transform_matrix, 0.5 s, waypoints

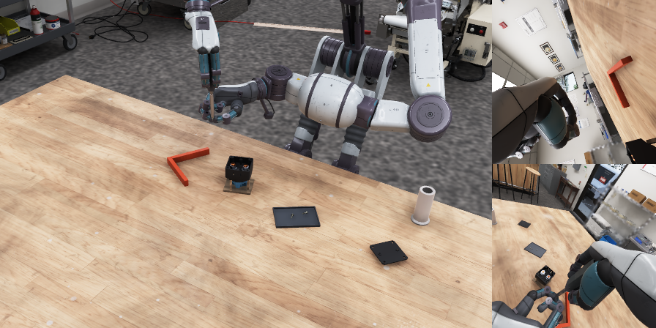R 646 -108 1047, -3 4 -100, 82 57 -1, 24, tips 15 33 153, 34 78 154, 8 77 154. L 647 -101 923, 97 21 -14, -23 96 -13, 0, tips 24 -51 133, 28 -66 135, 9 -55 83. Base. Camera 1772 676 1699, -71 -42 -56, -52 85 3
right matrix: -0.572 0.820 -0.033 0.646 0.819 0.573 0.035 -0.108 0.048 -0.006 -0.999 1.047; gripper: 0.024; thumb: 0.015 0.033 0.153; index: 0.034 0.078 0.154; middle: 0.008 0.077 0.154
left matrix: -0.106 -0.227 0.968 0.647 -0.161 0.965 0.208 -0.101 -0.981 -0.134 -0.139 0.923; gripper: 0.000; thumb: 0.024 -0.051 0.133; index: 0.028 -0.066 0.135; middle: 0.009 -0.055 0.083
base: 0.000 0.000 0.000

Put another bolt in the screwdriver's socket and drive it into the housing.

right matrix: -0.581 0.813 -0.033 0.645 0.812 0.582 0.034 -0.106 0.047 -0.007 -0.999 1.047; gripper: 0.009; thumb: 0.020 0.065 0.142; index: 0.031 0.064 0.150; middle: 0.008 0.061 0.147
left matrix: -0.106 -0.227 0.968 0.647 -0.161 0.965 0.208 -0.102 -0.981 -0.134 -0.139 0.922; thumb: 0.025 -0.055 0.131; index: 0.028 -0.064 0.134
